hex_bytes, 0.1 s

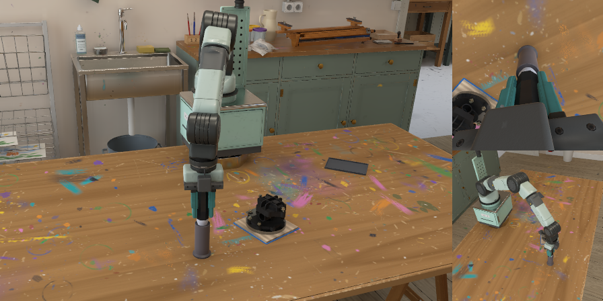R -36 647 1125, 1 100 0, -99 1 -12, 30. Camera 775, 1 39 92, 100 -4 0

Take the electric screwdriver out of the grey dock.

8008007DA800800800FFF
